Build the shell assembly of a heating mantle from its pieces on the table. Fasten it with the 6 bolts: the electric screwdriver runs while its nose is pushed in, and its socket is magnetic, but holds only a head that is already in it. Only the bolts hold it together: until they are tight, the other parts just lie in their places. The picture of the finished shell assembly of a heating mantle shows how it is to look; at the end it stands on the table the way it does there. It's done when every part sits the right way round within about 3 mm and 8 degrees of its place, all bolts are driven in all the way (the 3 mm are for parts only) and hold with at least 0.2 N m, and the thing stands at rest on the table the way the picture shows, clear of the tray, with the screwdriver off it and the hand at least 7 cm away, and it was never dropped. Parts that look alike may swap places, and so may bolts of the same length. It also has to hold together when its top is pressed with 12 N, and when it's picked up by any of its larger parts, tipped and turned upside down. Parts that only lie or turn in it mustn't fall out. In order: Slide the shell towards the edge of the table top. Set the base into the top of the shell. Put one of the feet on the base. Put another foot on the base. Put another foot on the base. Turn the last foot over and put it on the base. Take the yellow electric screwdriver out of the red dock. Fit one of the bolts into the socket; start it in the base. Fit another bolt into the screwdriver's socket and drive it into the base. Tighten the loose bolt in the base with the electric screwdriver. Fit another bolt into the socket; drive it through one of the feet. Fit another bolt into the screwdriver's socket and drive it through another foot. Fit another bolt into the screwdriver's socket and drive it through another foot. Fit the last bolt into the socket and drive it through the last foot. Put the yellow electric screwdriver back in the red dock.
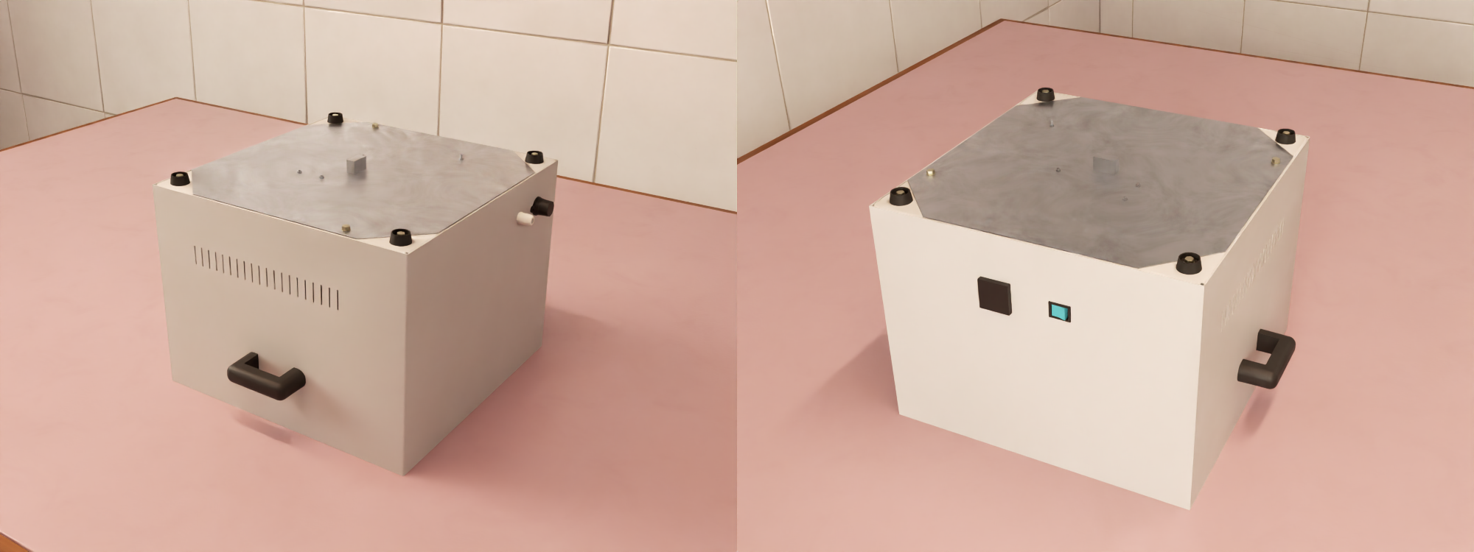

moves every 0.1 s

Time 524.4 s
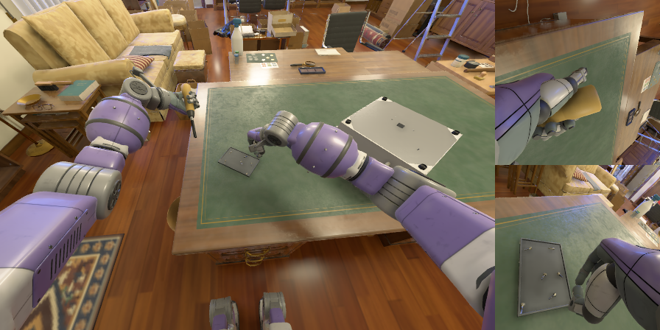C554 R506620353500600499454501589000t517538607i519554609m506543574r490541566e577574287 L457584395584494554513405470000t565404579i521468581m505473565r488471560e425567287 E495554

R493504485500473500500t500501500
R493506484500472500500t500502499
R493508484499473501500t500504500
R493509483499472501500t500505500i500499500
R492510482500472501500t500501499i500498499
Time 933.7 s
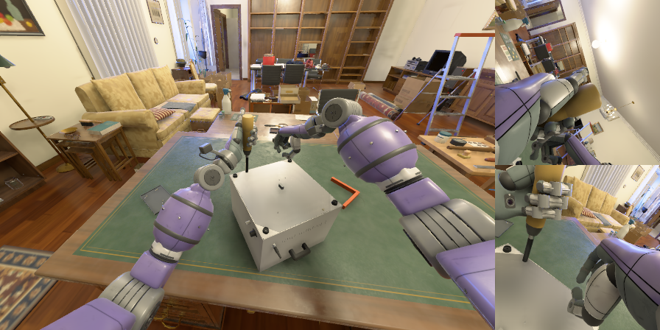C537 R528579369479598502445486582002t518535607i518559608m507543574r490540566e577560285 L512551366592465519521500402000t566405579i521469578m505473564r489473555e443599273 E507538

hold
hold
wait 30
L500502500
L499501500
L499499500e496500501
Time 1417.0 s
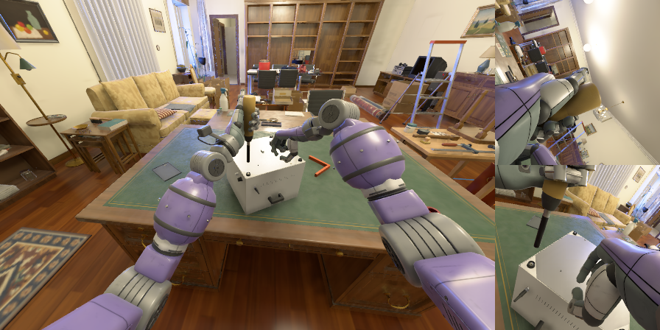C535 R526576368479598502444487582002t517534606i518560608m507543574r490540566e570565285 L512534365590462520524505403000t566405579i521468577m505473563r489473554e447595277 E506536

hold
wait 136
B501502500
B502504500
B504507500
B505510500
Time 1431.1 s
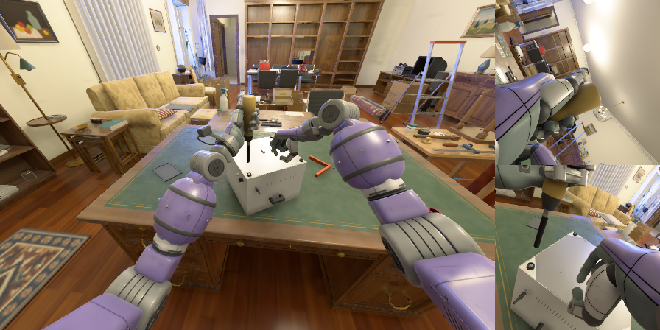C535 R526576368479598502444487582002t517534606i518560608m507543574r490540566e570565285 L512534365590462520524505403000t566405579i521468577m505473563r489473554e447595277 E506536

B506513500
B507515500
B509518500
B510520500
B511522500
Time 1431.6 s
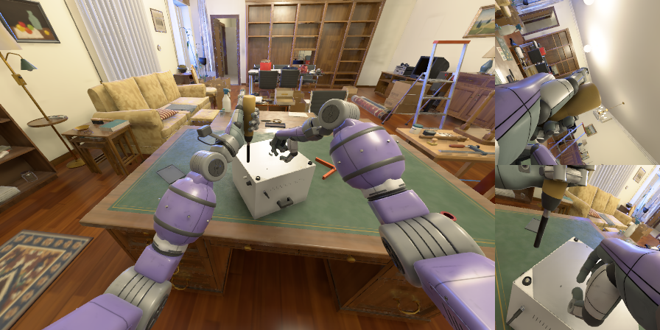C535 R526576368479598502444487582002t517534606i518560608m507543574r490540566e570565285 L512534365590462521524505403000t566405579i521468577m505473563r489473554e447595277 E506536

B512524500
B513526500
B514528500
B515531500
B516532500
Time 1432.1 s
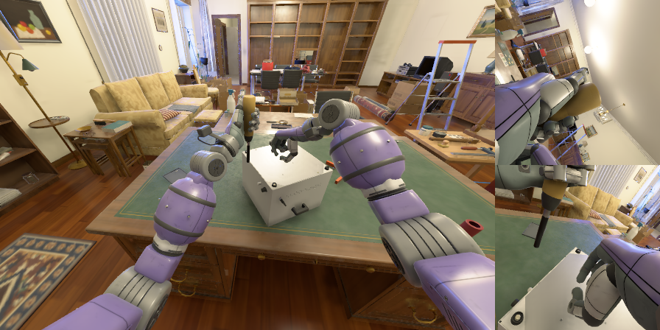C535 R525576368479598502444487582002t517534606i518560608m507543574r490540566e570565285 L512534365590463521524505403000t566405579i521468577m505473563r489473554e447595277 E506536

B517533500
B517535500
B518537500
B519538500
B520539500
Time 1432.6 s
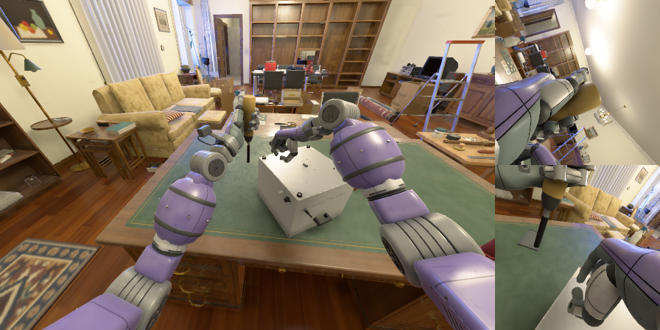C535 R526576368479598502444487582002t517534606i518560608m507543574r490540566e570565285 L512534365590462520524505403000t566405579i521468577m505473563r489473554e447595277 E506536

B520540500
B520540500
B520540500
B520542500
B520541500
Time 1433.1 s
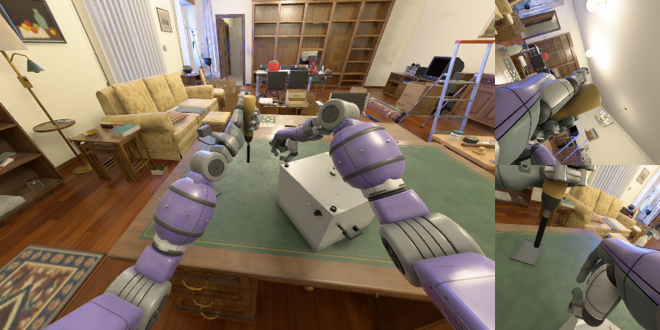C535 R525576368479598502444487582002t517534606i518560608m507543574r490540566e570565285 L512534365590463520524505403000t566405579i521468577m505473563r489473554e447595277 E506536

B520541501
B521541501
B521541500
B520540500
B520540500
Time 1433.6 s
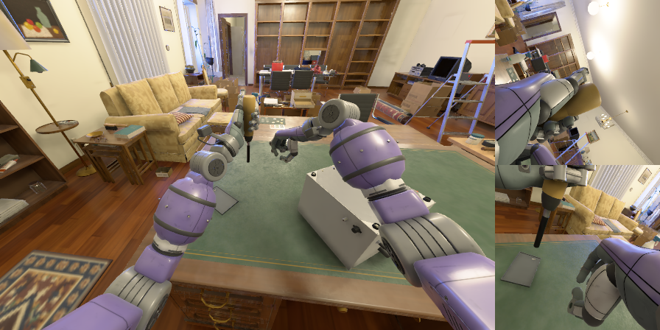C536 R526576368479598502444487582002t517534606i518560608m507543574r490540566e570565285 L512534365590462520524505403000t566405579i521468577m505473563r489473554e447595277 E506536

B519539500
B519539500
B518537500
B518535500
B517534500
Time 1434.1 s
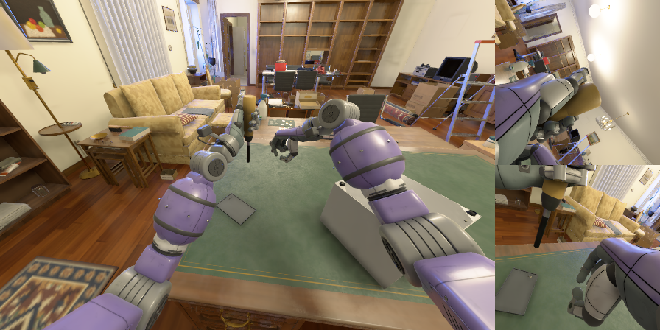C535 R526576368479598502444487582002t517534606i518560608m507543574r490540566e570565285 L512534365590462520524505403000t566405579i521468577m505473563r489473554e447595277 E506536

B516533500
B515530500
B515529500
B513527500
B512525500
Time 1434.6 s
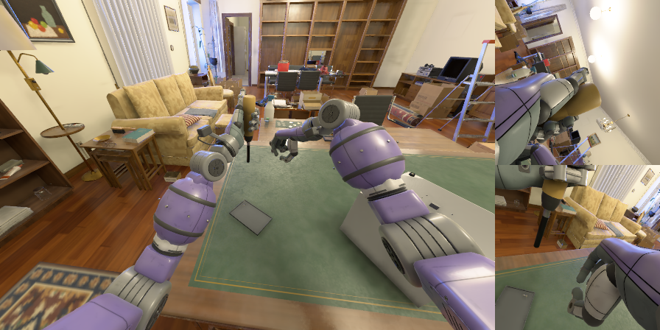C536 R526576368479598502444487582002t517534606i518560608m507543574r490540566e570565285 L512534365590463520524505403000t566405579i521468577m505473563r489473554e447595277 E506536

B511522500
B510520500
B509518500
B508516500
B507513500
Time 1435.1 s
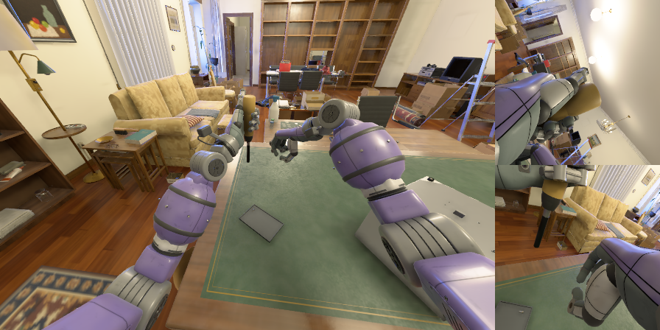C536 R526576368479598502444487582002t517534606i518560608m507543574r490540566e570565285 L512534365590462520524505403000t566405579i521468577m505473563r489473554e447595277 E506536

B505510500
B504508500
B502505500
hold
hold
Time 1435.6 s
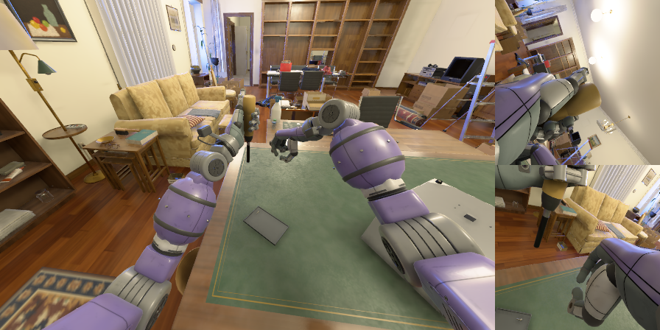C536 R526576368479598502444487582002t517534606i518560608m507543574r490540566e570565285 L512534365590462520524505403000t566405579i521468577m505473563r489473554e447595277 E506536

hold
hold
hold
hold
hold
hold
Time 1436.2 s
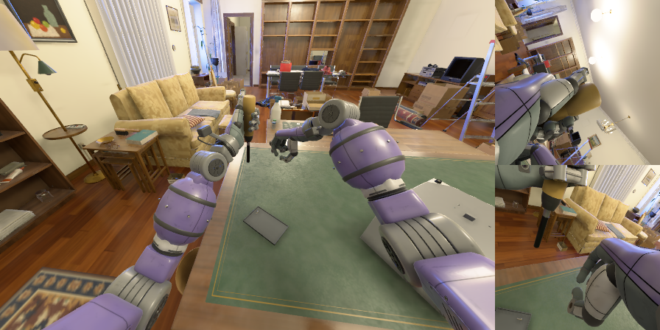C535 R526576368479598502444487582002t517534606i518560608m507543574r490540566e570565285 L512534365590462520524505403000t566405579i521468577m505473563r489473554e447595277 E506536

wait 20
R500500500500501500500t500502500i500497500
R498500499499506499500t500504500i500495500
R495503498498512499500t500504500i501495500
R493512496497519498500t500503500i501495500
R492521496496524498500t500502500i501495500
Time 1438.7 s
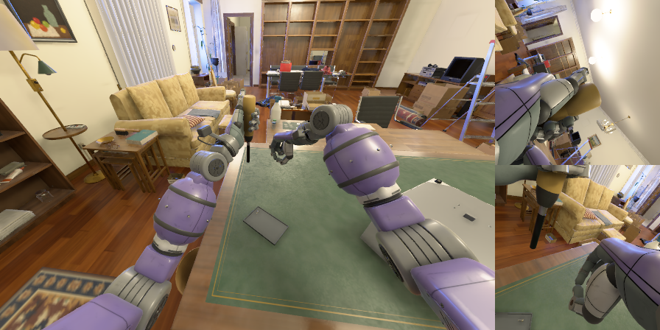C535 R524579367482598502462491592000t517538606i519554608m507543574r490540566e569568284 L512534365590462520524505403000t566405579i521468577m505473563r489473554e447595277 E506536

R491526496496526497500
R491529496496527497500t500503500
R492530496496528497500t500504500e491510497
R492530497496527497500t500500499i500499499
R492531497496528497500t500502498i500496498m500500499r500500499
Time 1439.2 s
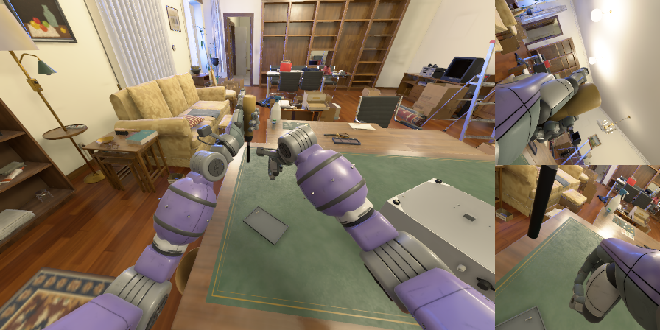C535 R519595365488599502510499599000t517540607i519552608m507543574r490540566e564575282 L512534365590462520524505403000t566405579i521468577m505473563r489473554e447595277 E506536

R491532496497527497500t501504497i501494497m500500497r500500497e477509499
R490534496497528497500i501495497
R491535496498527497500m500500497r500500497
R489537495498528497500m500500497r500500497
R489538495498528497500m500500497r500500497e468499502
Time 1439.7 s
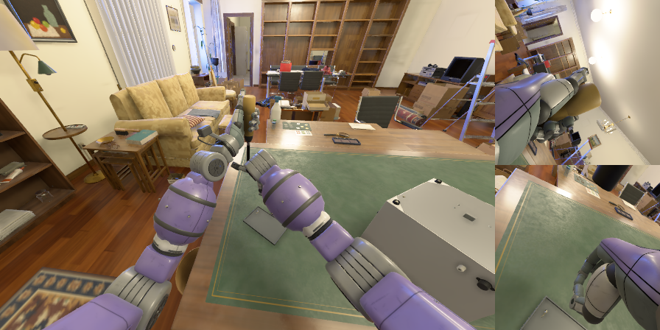C535 R514614363494600501558502582000t517540606i520551608m507543569r490540562e549580281 L512534365590462521524505403000t566405579i521468577m505473563r489473554e447595277 E506536

R489538496498528497500m500500497r500500497e469490507
R491537497498527497500m500500497r500500497e467484508
R492535497499523497500m500500497
R493528498499518497500m500500497r500501498e466481505
R496522498500511498500r500501498
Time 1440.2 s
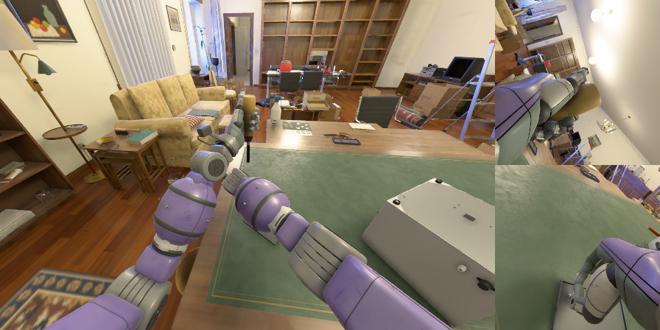C535 R511631362500600500585500552000t517540606i520551608m507543565r490541558e531572284 L512534365590462521524505403000t566405579i521468577m505473563r489473554e447595277 E506536

R500515499500505499500m500501498e487490502
Rr500501499
R500502500m500501499r500501499
R499501500500500501500m500501499r500502499
hold
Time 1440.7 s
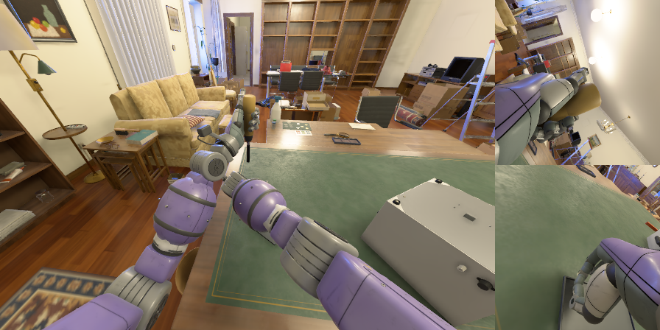C535 R510634361500600500587500550000t517540606i520551608m507545563r490543556e527569285 L512534365590462520524505403000t566405579i521468577m505473563r489473554e447595277 E506536

hold
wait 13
R500502499
R500505499
R500507500
R500506500
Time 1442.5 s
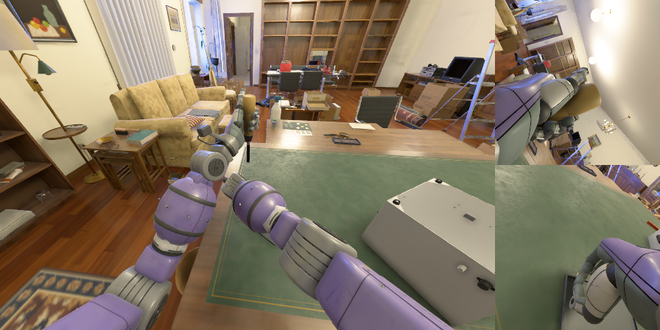C535 R510636361500600500587500550000t517540606i520551608m507545563r490543556e526569285 L512534365590462520524505403000t566405579i521468577m505473563r489473554e447595277 E506536

R500504500e495494501
R500503500
R500502500
R501502498
R502502497e510504502
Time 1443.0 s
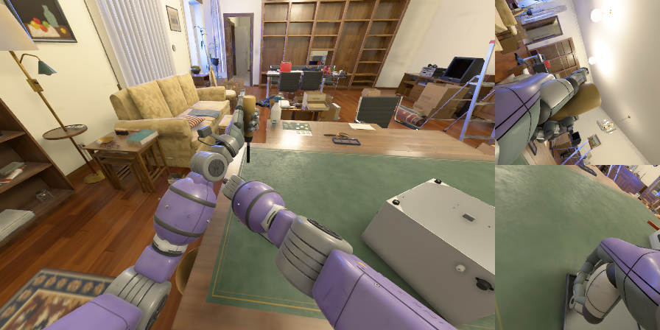C535 R511637361500600500587500550000t517540606i520551608m507545563r490543556e526568285 L512534366590462520524505403000t566405579i521468577m505473563r489473554e447595277 E506536

R502503496
R503504496
R502505496
R503505496e508502501
R502504495i501495498
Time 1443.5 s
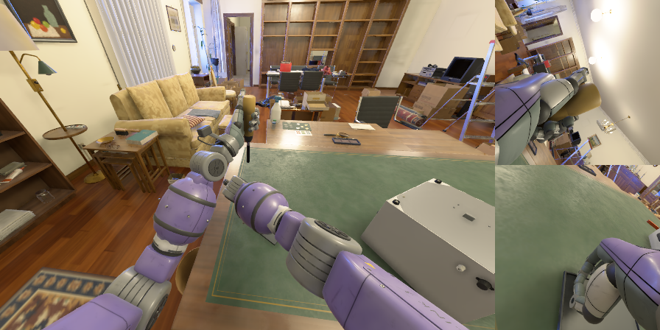C535 R511637360500600500587500550000t518541605i520551607m507545563r490543556e530570286 L512534366590462520524505403000t566405579i521468577m505473563r489473554e447595277 E506536

R503504495
R503504495e507501501
R502504496
R502504496
R503504495e509501502
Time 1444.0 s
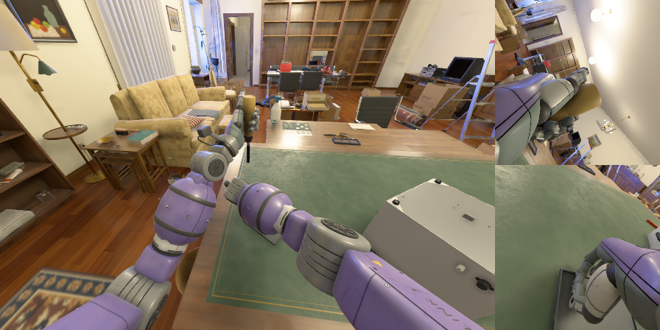C535 R512638359500600501587500550000t518541605i520551607m507545563r490543556e534570286 L512534366590462520524505403000t566405579i521468577m505473563r489473554e447595277 E506536

R504504493
R504502493
R505500493
R504500494i500496497e511500501
R504500494
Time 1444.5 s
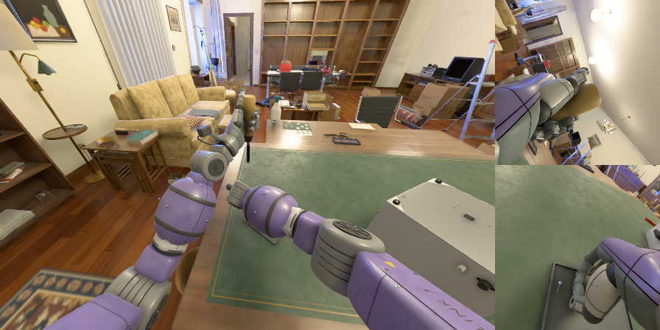C535 R514638355500600500587500550000t518540606i520550608m507545563r490543556e541571286 L512534365590462520524505403000t566405579i521468577m505473563r489473554e447595277 E506536

R504500494
R503500494
R504500494e509499501
R504500494
R504500494
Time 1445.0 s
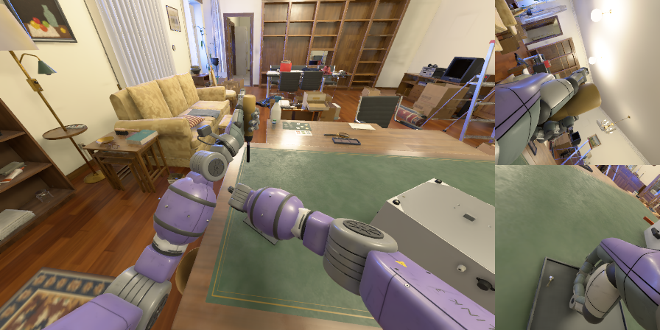C535 R516638352500600500587500550000t517540605i520551608m507545563r490543556e546571287 L512534365590462520524505403000t566405579i521468577m505473563r489473554e447595277 E506536

R503501493
R502499495e507498501
R501497499
R500494502
R499490502
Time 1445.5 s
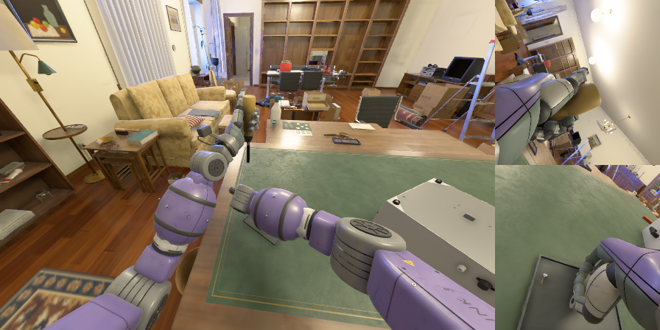C535 R517637350500600500587500550000t517540605i520551608m507545563r490543556e549571287 L512534365590462520524505403000t566405579i521468577m505473563r489473554e447595277 E506536

R499489501
hold
hold
hold
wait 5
R500498500
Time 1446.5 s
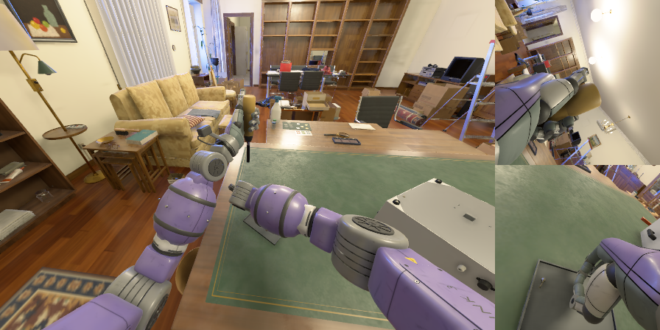C535 R517634351500600500587500550000t517540605i520551608m507545563r490543556e549570287 L512534365590462520524505403000t566405579i521468577m505473563r489473554e447595277 E506536

R502491499500496500500t501501499i500499498m500499503r500499502
R505483498500492500500t500496501i499506500m500498507r500499505
R509483497501485500500t500493501i499510500m500499507r500496508
R512487496500479500500t500493501i499509500m500499508r500498507
R513491495500475500500m500500506r500499505e540491495
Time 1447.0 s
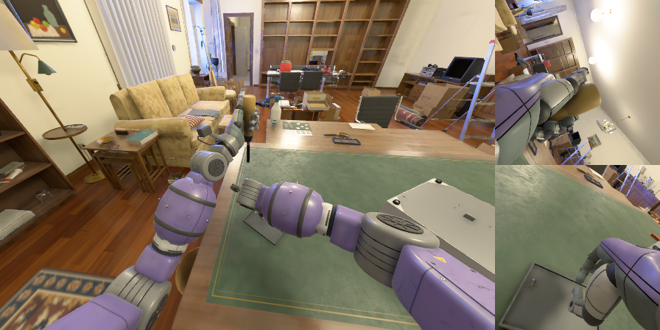C535 R520628349500600501575500567002t517535606i519559607m507543570r490540563e561568287 L512534365590462520524505403000t566405579i521468577m505473563r489473554e447595277 E506536

R513493495500475500500i499502500r500500503
R513495495500475500500r500500502
R513496495500475500500
R514496495500475500500
R515496495499475500500e533488488
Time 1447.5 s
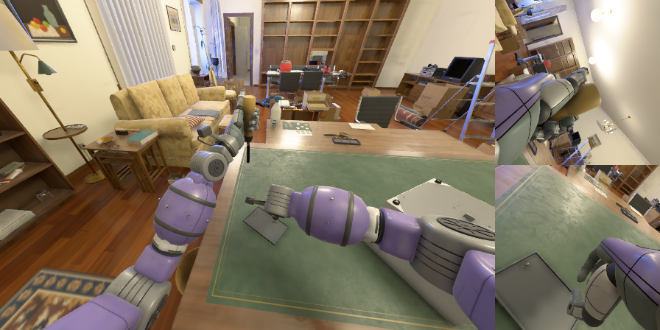C535 R527625347500600501537499593004t518533606i518561607m507543574r490540566e580563282 L512534366590462520524505403000t566405579i521468577m505473563r489473554e447595277 E506536

R515497495499476500500
R515497495500476501500
R512498495500480501500
R510498496500484501500
R506499498500491500500
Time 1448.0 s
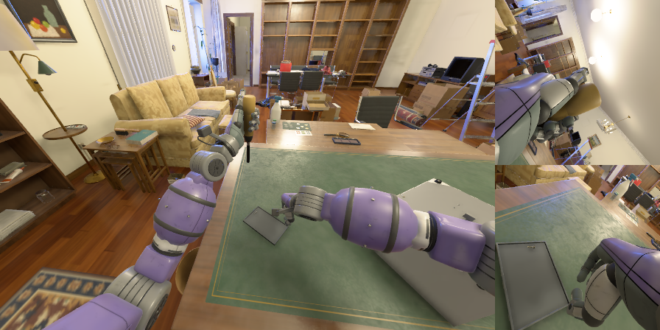C535 R534624344500600501499499600004t518533606i518561607m507543574r490540566e593558275 L512534365590462520524505403000t566405579i521468577m505473563r489473554e447595277 E506536

hold
hold
hold
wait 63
Rt500501500i500499500
R496497502500503500500t500505500i501496500
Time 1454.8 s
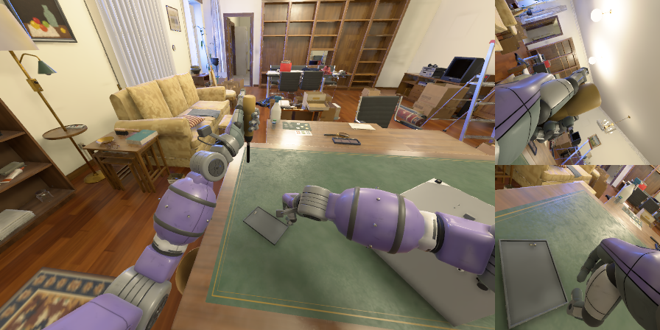C535 R534624344500600500496500600004t518533606i518561607m507543574r490540566e594558274 L512534365590462520524505403000t566405579i521468577m505473563r489473554e447595277 E506536

R491493505500508500500e490497510
R485494509500514500500i501495500
R481500512499520500500i500495500
R479504513499523500500
R478505513500524500500t500501500i500495500
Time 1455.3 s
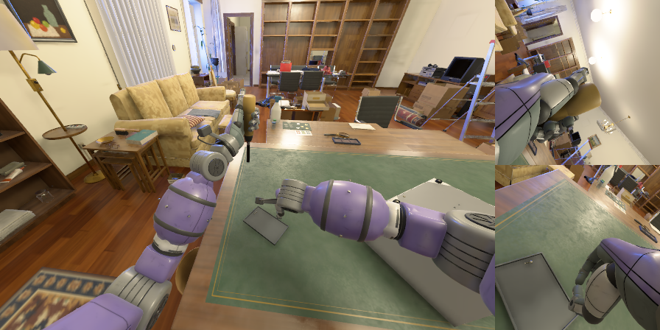C535 R527622349499600499524501597000t518538606i519554608m507543574r490540566e582560282 L512534365590462521524505403000t566405579i521468577m505473563r489473554e447595277 E506536

R476507514501525500500t500502500
R475508515501525500500t500503500e448507516
R474511516500524499500t500504500
R474512517500524499500t500500499
R475514514500522500500t501502498i501496498m499500499r500500499
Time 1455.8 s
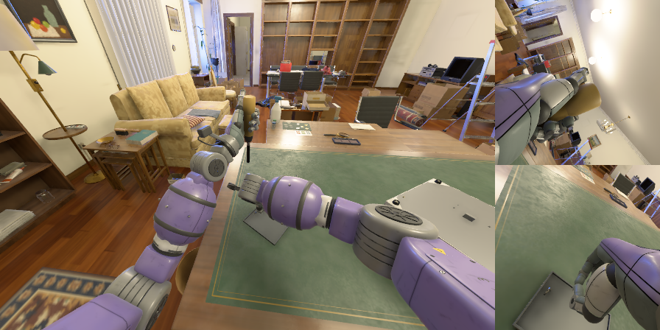C535 R514628357499600499564501577000t517540607i519552608m507543574r490540566e555565289 L512534366590462521524505403000t566405579i521468577m505473563r489473554e447595277 E506536

R478513513501519500500t501504497i501494497m500500497r500500497
R485513509501513499500
R491512505501507500500m500500497r500500497
R496508502500503500500m500500497r500500497
R499503501t500505498m500500497r500500497
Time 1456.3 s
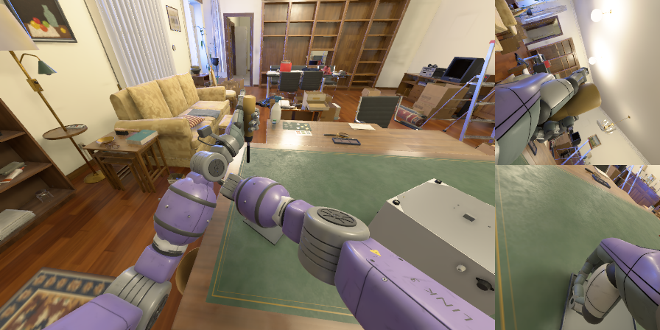C535 R507634361499600499579501562000t518539606i519550608m507543570r490540562e533565288 L512534366590462521524505403000t566405579i521468577m505473563r489473554e447595277 E506536

Rm500500497r500500497
R500500500501500500500m500500497r500500497
R500500500m500500497
Rm500500497r500501498
Rm500500497r500501498
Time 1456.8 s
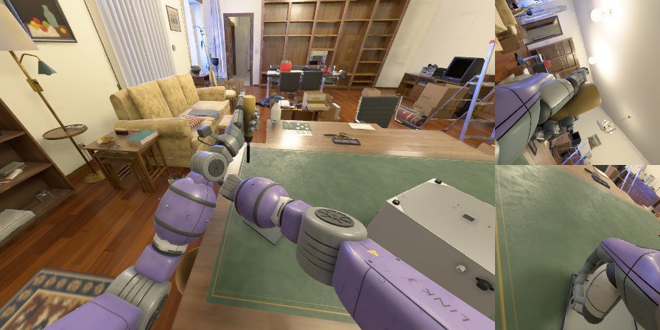C535 R506634362499600500579500562000t517540606i519550608m507544566r490540558e532566288 L512534366590462520524505403000t566405579i521468577m505473563r489473554e447595277 E506536

Rm500501498
Rm500501498r500501499
Rm500501499
Rr499501499
Rr499501499
Rr500501499
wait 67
R499503500
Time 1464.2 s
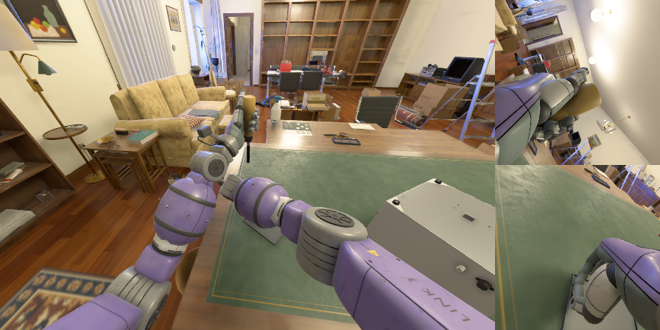C535 R507634362499600500579500561000t517540606i519550608m507545563r490543555e532566288 L512534366590462520524505403000t566405579i521468577m505473563r489473554e447595277 E506536

R499506500
R498507500
R499506500
R500504500
R500502500
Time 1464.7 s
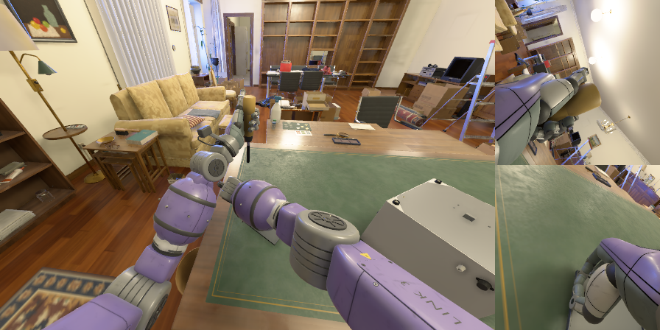C535 R506637362499600500579500561000t517540606i519550608m507545563r490543555e529566287 L512534366590462520524505403000t566405579i521468577m505473563r489473554e447595277 E506536

R500501499
R501501497
R503500497
R503500497
R503500497
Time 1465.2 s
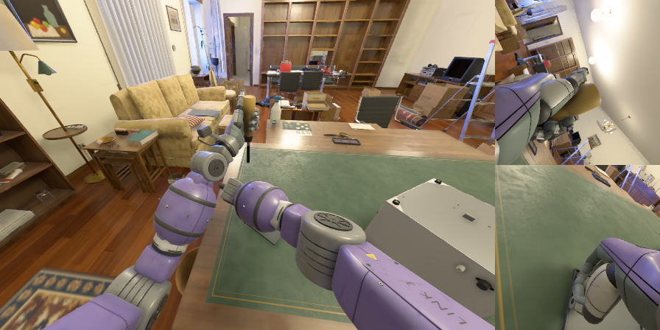C535 R507638360499600500579500562000t517540606i519550608m507545563r490543555e532567287 L512534366590462520524505403000t566405579i521468577m505473563r489473554e447595277 E506536

R502500497
R502500498
R502501497
R502502497
R503502497
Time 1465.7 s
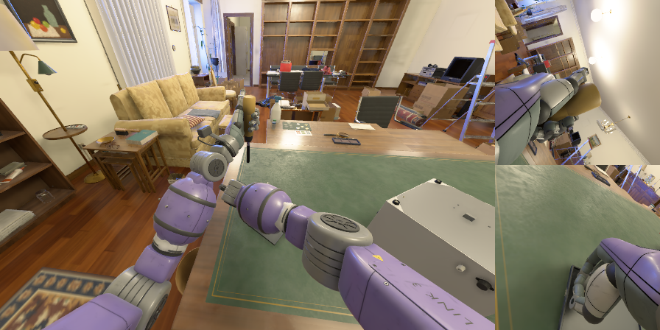C535 R508638359499600500579500562000t517540606i519550608m507545563r490543555e535568287 L512534366590462520524505403000t566405579i521468577m505473563r489473554e447595277 E506536

R503501497
R503501497
R503501496
R504501495
R505501494
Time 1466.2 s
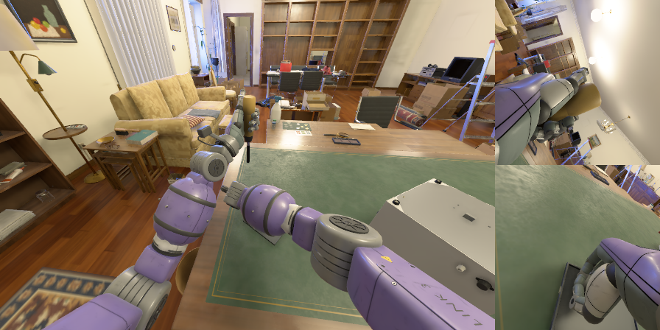C535 R510638357499600500579500561000t517540606i519550608m507545563r490543555e539569287 L512534366590462520524505403000t566405579i521468577m505473563r489473554e447595277 E506536

R505501494
R505501494
R504501494
R504501494e510499501
R505501494
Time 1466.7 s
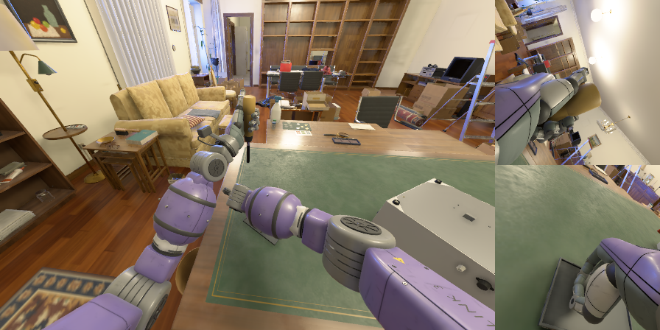C535 R512638354500600500579500562000t517540606i519550608m507545563r490543555e545570287 L512534366590463520524505403000t566405579i521468577m505473563r489473554e447595277 E506536

R505501494
R505501494
R503500496
R503500498
R500498500
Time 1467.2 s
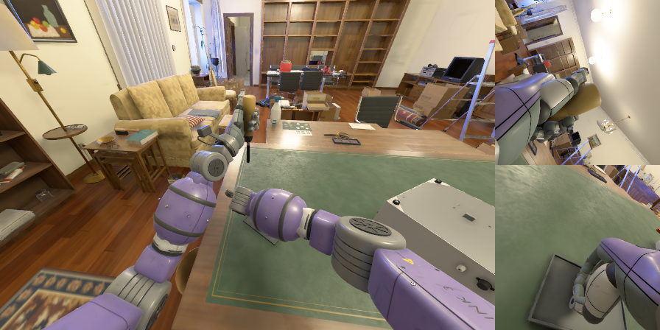C535 R514638352500600500579500562000t517540606i519550608m507545563r490543555e549570287 L512534365590462520524505403000t566405579i521468577m505473563r489473554e447595277 E506536

R499496501
R498491501
R499488501
R500491501
hold
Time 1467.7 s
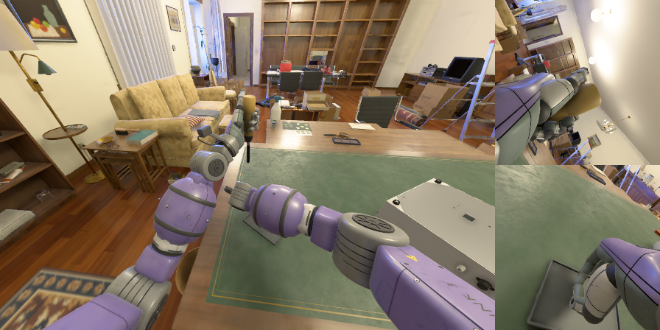C535 R514634353499600500579500562000t517540606i519550608m507545563r490543555e549569288 L512534365590462520524505403000t566405579i521468577m505473563r489473554e447595277 E506536

hold
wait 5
R500499500500499500500
R502492499500496500500t500502498i500500498m500500502r500499502
R506484498500491500500t500497500i499506500m500500504r500499505
R512483496500484500500t500494500i499510500m500498508r500496507
